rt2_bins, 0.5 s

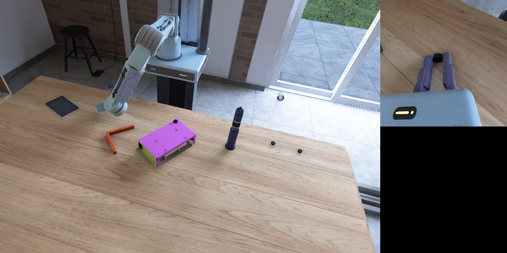R 461 -185 19, -59 -59 -55, -70 71 0, 20. Base. Camera 1325 427 825, -71 -14 -69, -26 96 7

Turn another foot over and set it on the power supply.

0 128 128 127 122 132 129 199 128 128 128
